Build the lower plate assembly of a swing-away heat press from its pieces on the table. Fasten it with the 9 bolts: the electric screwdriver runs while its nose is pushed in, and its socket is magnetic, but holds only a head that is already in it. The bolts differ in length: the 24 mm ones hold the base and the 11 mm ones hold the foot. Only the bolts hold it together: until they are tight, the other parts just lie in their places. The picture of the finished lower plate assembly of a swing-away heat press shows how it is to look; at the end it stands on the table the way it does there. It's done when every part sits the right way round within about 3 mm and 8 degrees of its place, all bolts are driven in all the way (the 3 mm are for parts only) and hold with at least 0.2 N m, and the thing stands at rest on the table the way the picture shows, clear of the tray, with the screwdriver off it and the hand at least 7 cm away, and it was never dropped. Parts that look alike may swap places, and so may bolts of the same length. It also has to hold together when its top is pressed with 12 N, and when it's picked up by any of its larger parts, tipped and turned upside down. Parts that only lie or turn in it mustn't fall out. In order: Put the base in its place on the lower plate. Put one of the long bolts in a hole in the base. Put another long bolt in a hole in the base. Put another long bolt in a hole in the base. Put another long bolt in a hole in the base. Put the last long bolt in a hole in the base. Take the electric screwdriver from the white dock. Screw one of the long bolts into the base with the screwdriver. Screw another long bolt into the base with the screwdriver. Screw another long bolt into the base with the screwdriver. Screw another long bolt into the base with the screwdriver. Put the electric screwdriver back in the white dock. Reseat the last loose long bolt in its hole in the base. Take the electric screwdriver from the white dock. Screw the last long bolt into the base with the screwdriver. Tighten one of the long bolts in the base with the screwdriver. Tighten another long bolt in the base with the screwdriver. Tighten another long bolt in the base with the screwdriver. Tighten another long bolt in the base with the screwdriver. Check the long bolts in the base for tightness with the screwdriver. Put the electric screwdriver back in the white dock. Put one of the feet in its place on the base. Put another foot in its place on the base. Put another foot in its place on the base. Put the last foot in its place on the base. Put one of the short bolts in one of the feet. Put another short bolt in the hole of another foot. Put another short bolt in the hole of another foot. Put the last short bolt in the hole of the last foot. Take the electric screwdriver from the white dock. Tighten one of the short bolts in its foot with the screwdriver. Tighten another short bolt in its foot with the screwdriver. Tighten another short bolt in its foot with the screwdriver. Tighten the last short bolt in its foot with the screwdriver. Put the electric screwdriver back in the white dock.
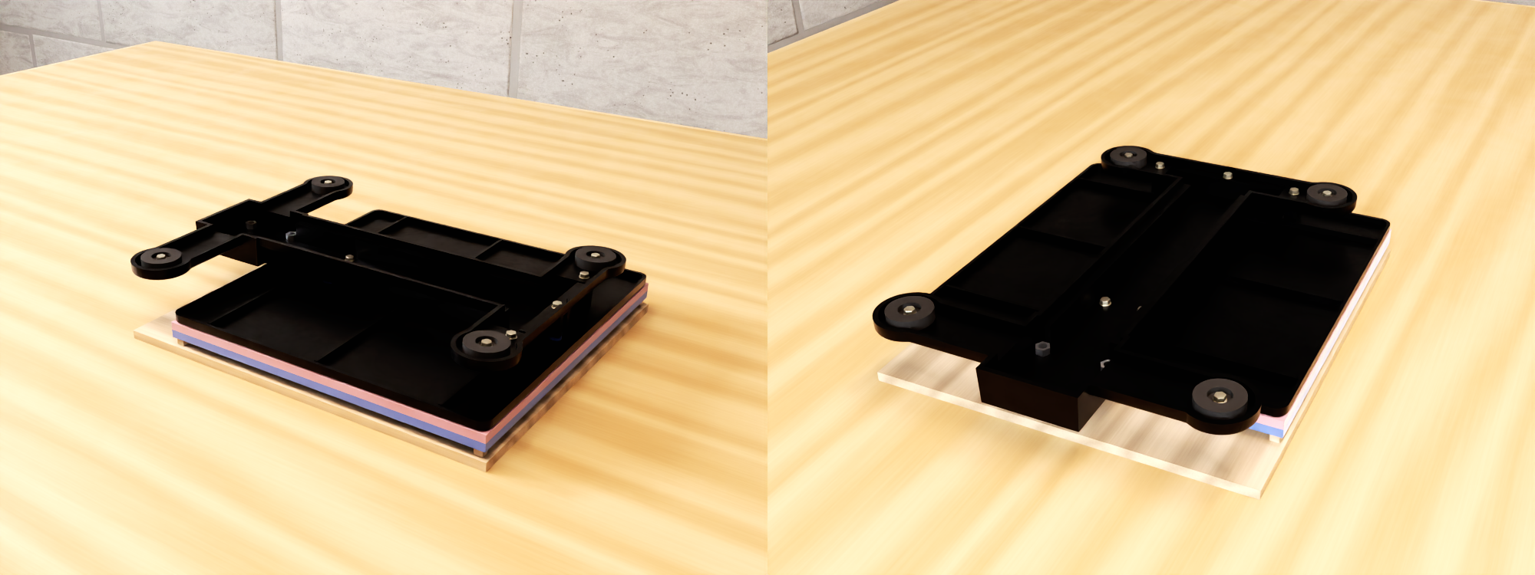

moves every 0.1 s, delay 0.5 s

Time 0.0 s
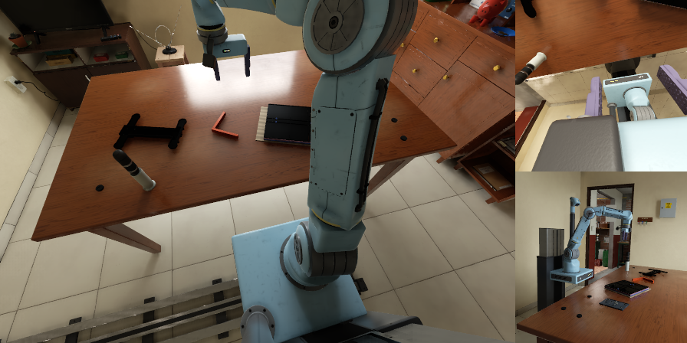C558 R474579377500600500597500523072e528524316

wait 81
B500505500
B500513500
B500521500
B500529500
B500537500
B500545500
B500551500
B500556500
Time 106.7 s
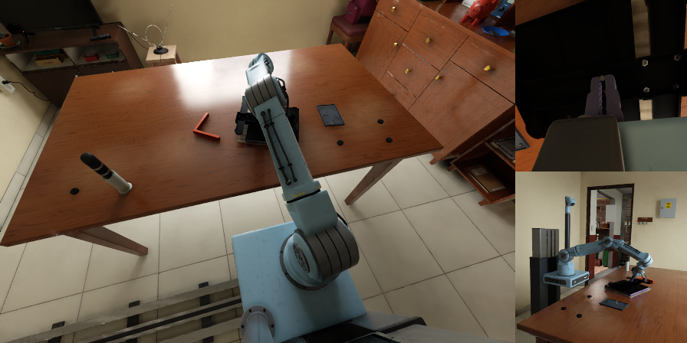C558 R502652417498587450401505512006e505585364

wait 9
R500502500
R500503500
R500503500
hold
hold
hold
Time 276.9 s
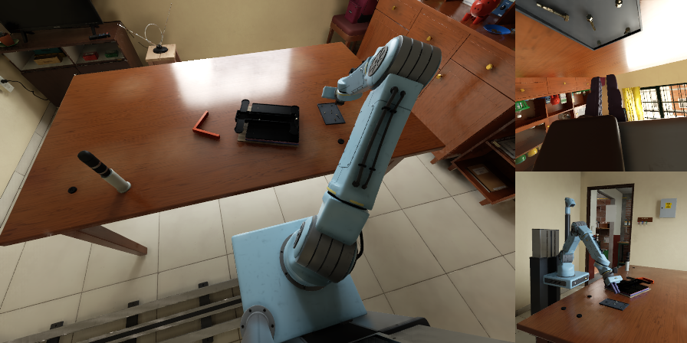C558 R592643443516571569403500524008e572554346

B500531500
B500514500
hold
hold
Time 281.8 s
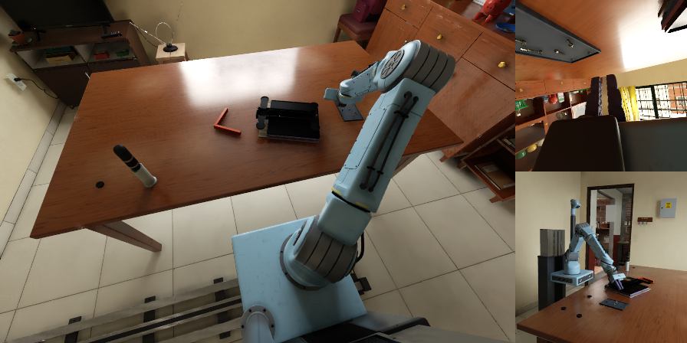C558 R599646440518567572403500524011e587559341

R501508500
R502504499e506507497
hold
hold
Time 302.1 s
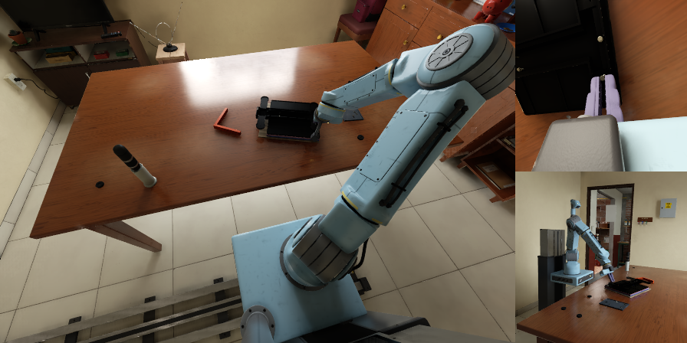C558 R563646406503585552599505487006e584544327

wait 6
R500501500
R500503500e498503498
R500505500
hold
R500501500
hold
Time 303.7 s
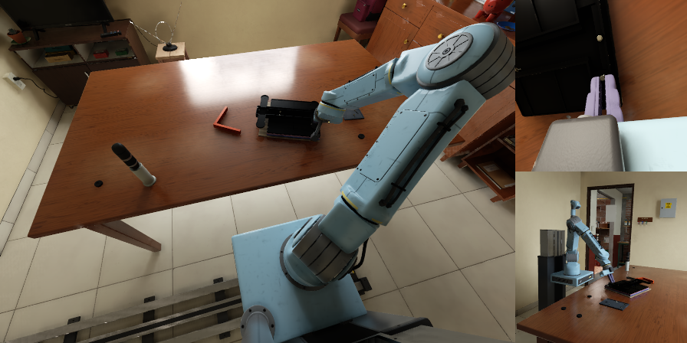C558 R563646406503585552599505487006e584544327

hold
hold
hold
hold
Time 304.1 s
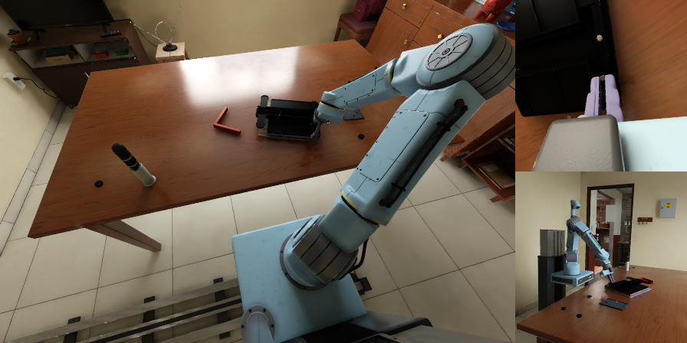C558 R563646406503585552599505487006e584544327

hold
hold
R500500500500500500515
hold
R500500500500500500505
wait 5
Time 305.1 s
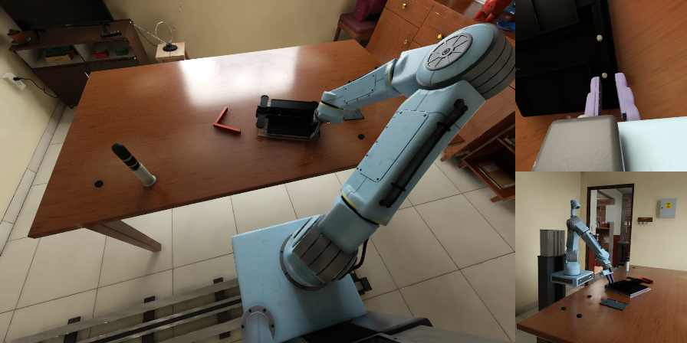C558 R563646406503585552599505487011e584544327

hold
hold
hold
hold
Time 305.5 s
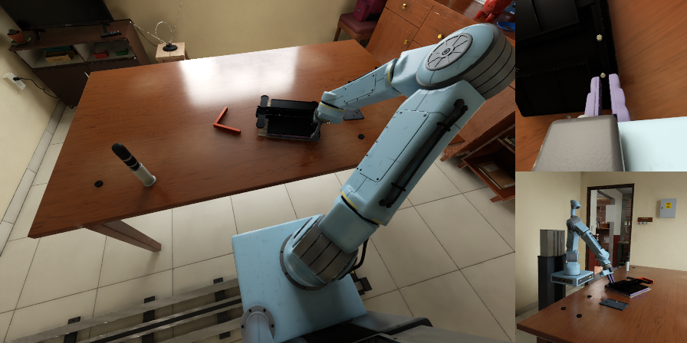C558 R563646406503585552599505487011e584544327

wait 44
R499497500
R499494500
R499489500
R499484500
R500485500
R501490500
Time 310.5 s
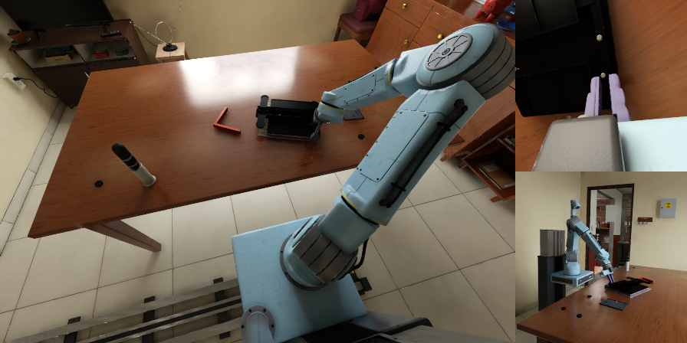C558 R563646406503585552599505487011e584544327

R501495500
hold
R500499501
hold
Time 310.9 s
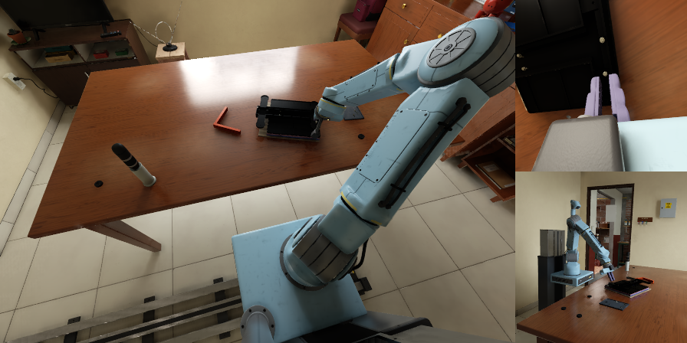C558 R562641406503585553599505487011e581540324

R499500500
hold
hold
B500498500
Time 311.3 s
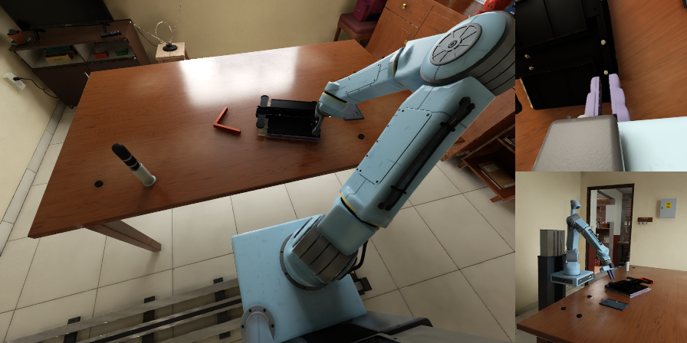C558 R563639406503585552599505487011e581539323

B500491500
B500480500
B500467500
B500457500
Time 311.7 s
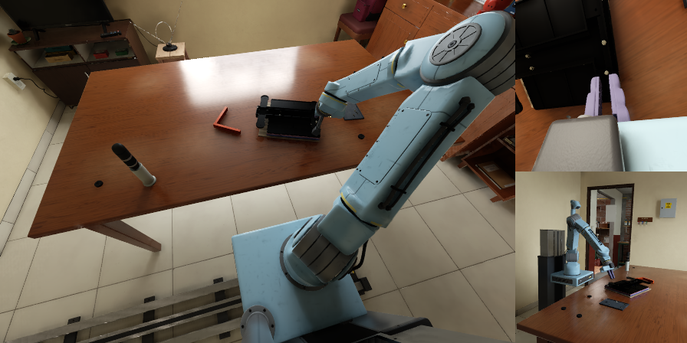C558 R562639406503585552599505487011e581539323

R501500500 B500448500
B500442501
B500439501
B500437500
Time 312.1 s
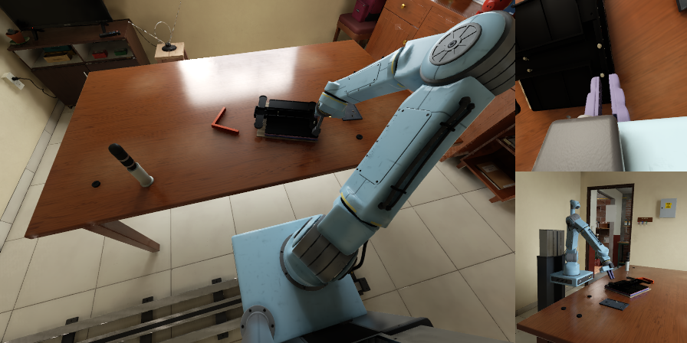C558 R563639406503585552599505487011e583539324

B500438500
B500441500
B500447500
B500455500
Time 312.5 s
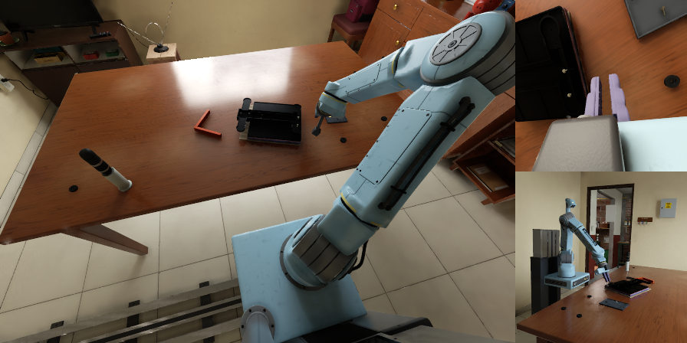C558 R562639406503585552599505487011e584539324

B500465500
B500476500
B500488501
hold
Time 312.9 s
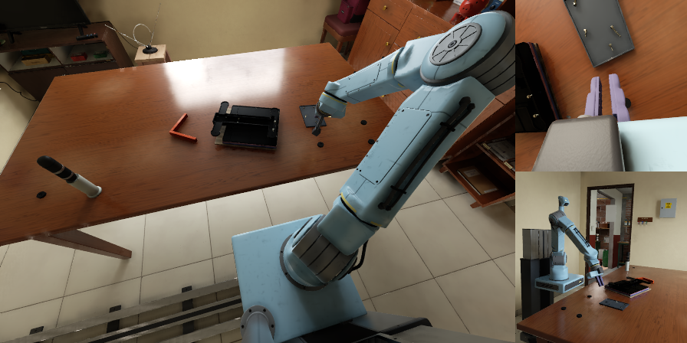C558 R562639406503585552599505487011e583539324

hold
hold
hold
hold
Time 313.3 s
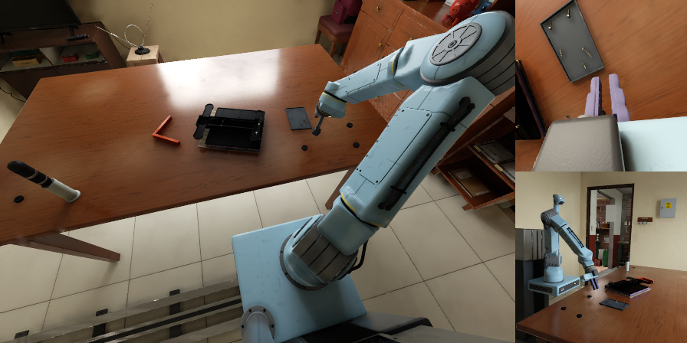C558 R562639406503585552599505487011e580539323

hold
hold
hold
hold
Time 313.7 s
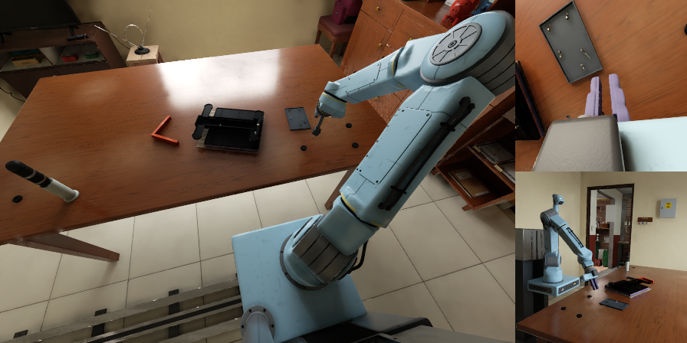C558 R562639406503585552599505487011e581539323

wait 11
R500500501499499500500
R497502504496496500500
R495504507493493500500
R493506510490489499500
R492506512489487499500e522527515
R491506512488486499500
R490507513486484498500
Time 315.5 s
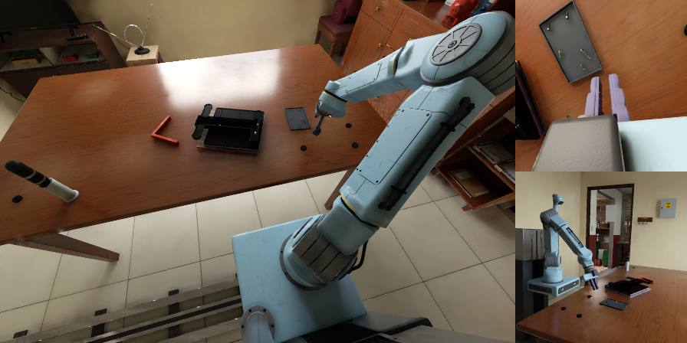C557 R562639407502586550599504489011e581540324

R488508516484481496500
R488509518482479494500
R488509519482478492500
R489509517484480492500
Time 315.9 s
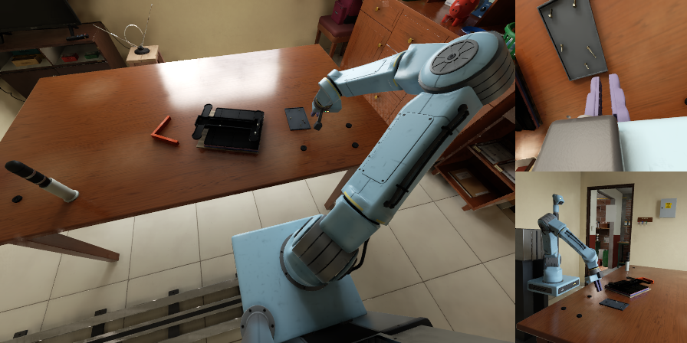C558 R559641412495593535600503506011e589550330

R493510510491488495500
R498509504496495498500
hold
R500502500
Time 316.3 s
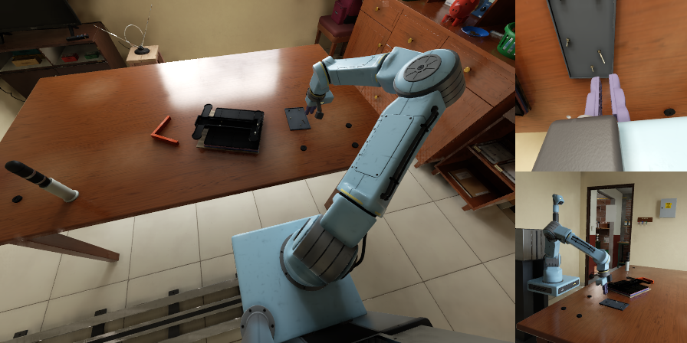C558 R553645420497600506592501539011e584562345

hold
hold
hold
hold
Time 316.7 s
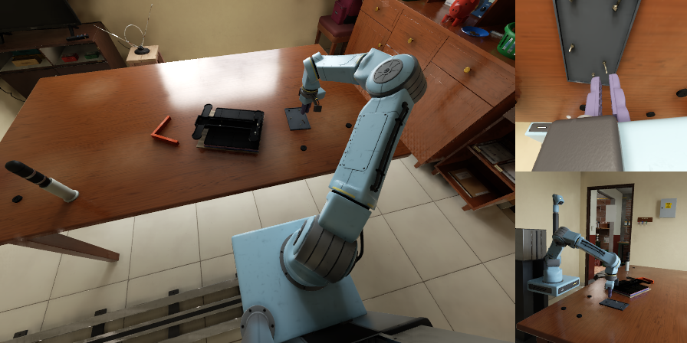C558 R552648422500600499589501546011e579567351

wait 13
R500502500
R500506500
R500512500e504508503
R500518500
R500520500
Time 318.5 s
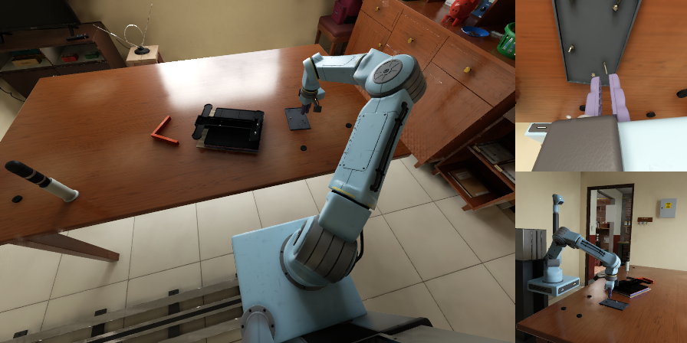C558 R552648422500600499589501546011e579567351

R499517500501500499500
R500512500
R501506500
R501503501
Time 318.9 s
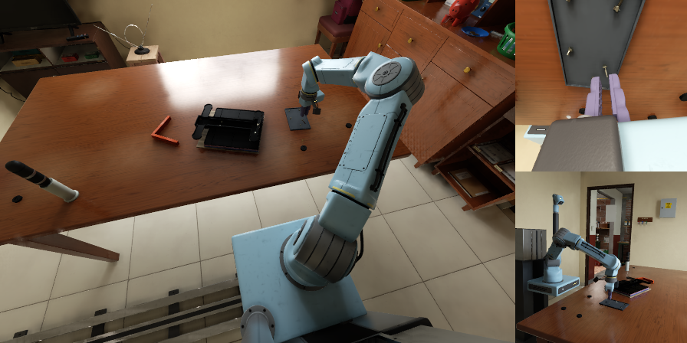C558 R552653422500600499589501546011e580570352

hold
R500501500
hold
hold
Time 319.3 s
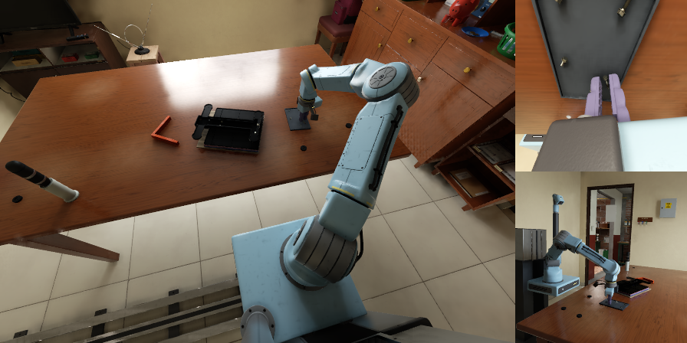C558 R552659422501600500589500546011e580572354

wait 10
R500501500
R500502500
hold
hold
hold
hold
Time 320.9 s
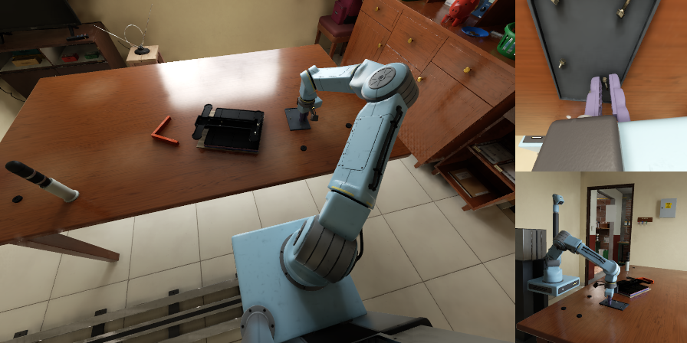C558 R552659422501600500589499546011e580573354

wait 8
R500500500500500500495
hold
hold
hold
hold
hold
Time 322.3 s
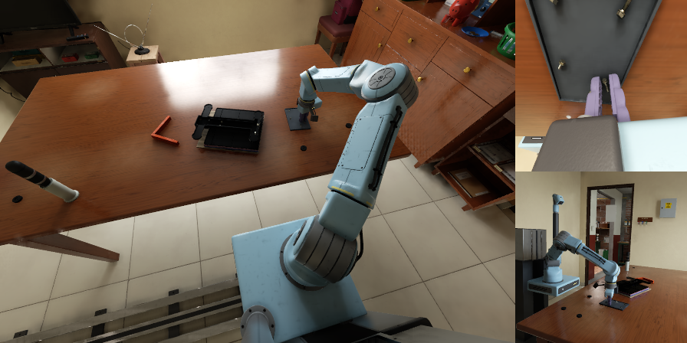C558 R552660422501600500589499546011e580573354

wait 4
R500499500500499500500
R500495500500497500500
R500492500500493500500
R499494499500483500500e503501498
R498498499500474500500
R498500498500469500500
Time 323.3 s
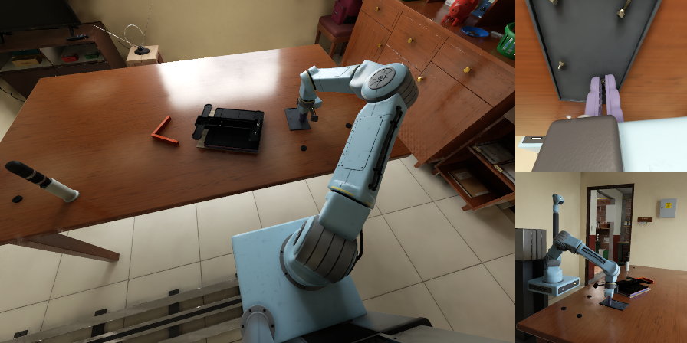C558 R552660422501600500589499546006e580573354

R497500497500468500500
R497500497499469500500
R497500498499469500500e504504500
R497500498500469501500
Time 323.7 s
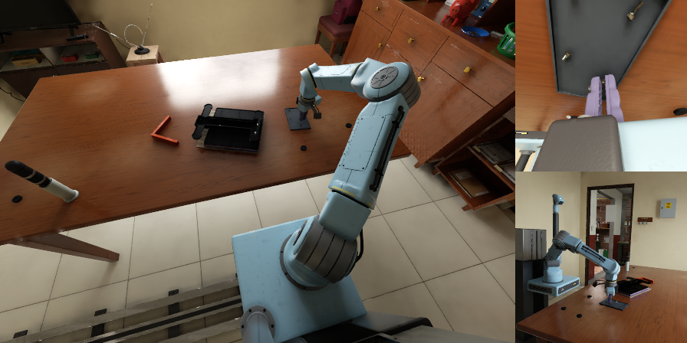C558 R551657422501600500575500566006e581572353

R498501498500472501500
R499502499500480500500
R499504499500488500500
R500505499
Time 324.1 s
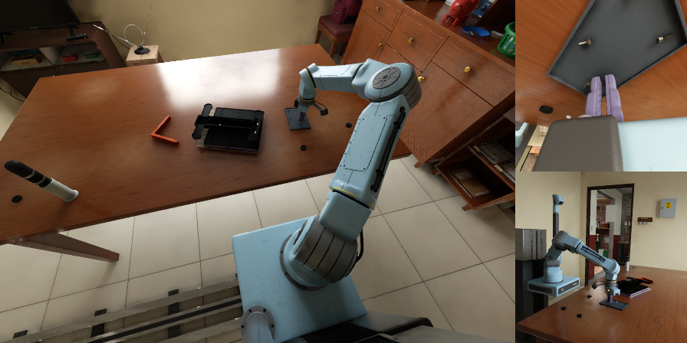C558 R550657421501600500537500593006e582573353

R500504500
R500502500500500500500
R500501500
hold
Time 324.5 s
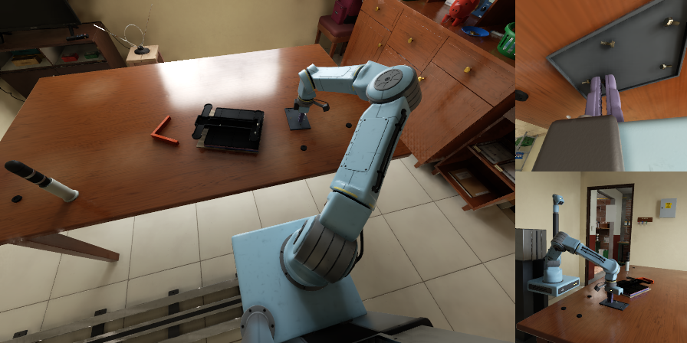C558 R549658420500600500506500600006e583574353

hold
hold
hold
R500500500500500500505
hold
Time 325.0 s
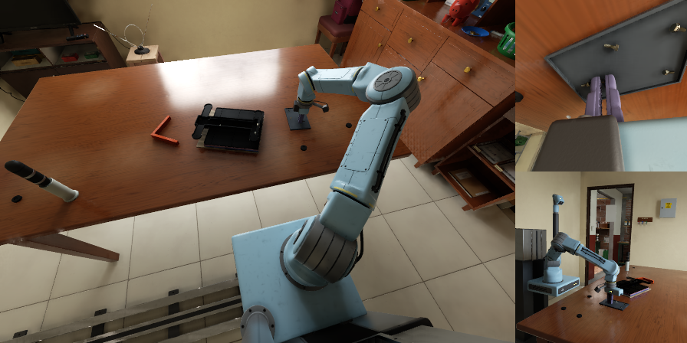C558 R549659420500600500505500600006e583574353

R500500500500500500506
hold
hold
hold
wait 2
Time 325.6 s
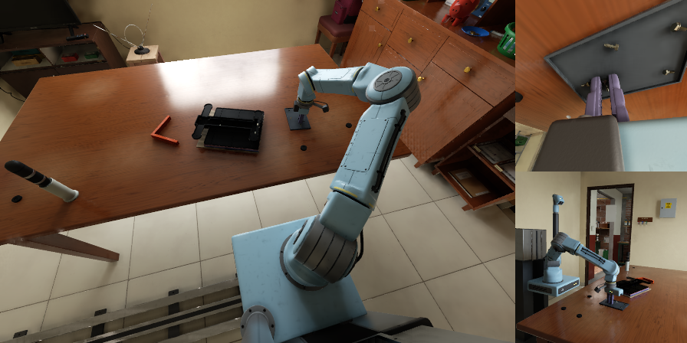C558 R549659420500600500505500600012e583574353

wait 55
R500498500
R500493500
R499488499500500496503
R496486499499500487503
R493487500499500478495e459483509
R491491501499500471500
R491493501499500467500
R490493501499500466500
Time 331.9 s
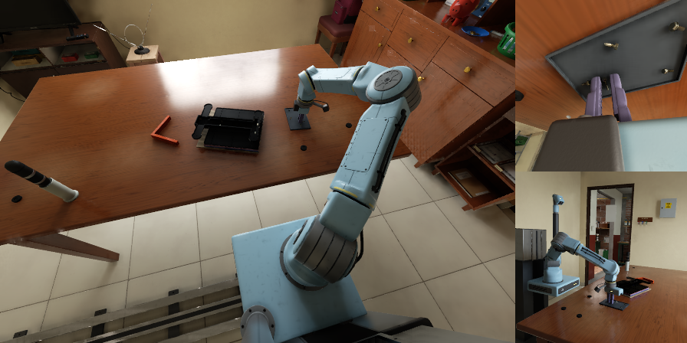C558 R549657420500600500505500600013e581572353

R490492501498500466500e436505515
R489492501498499467500
R490495501499499471500
R493502501500500482500
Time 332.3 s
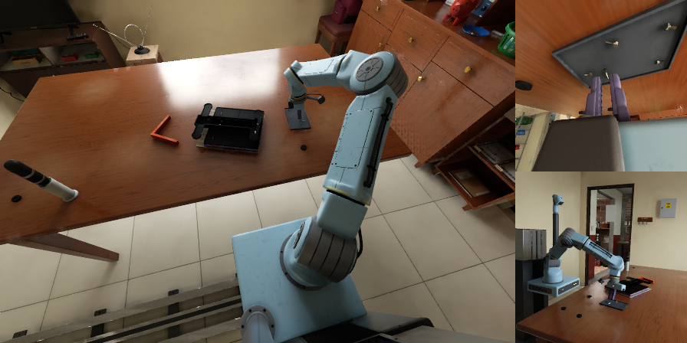C558 R547652420534594498505500600011e560565358

R497507500500500492500
R500506500
R500502500500500499500
hold
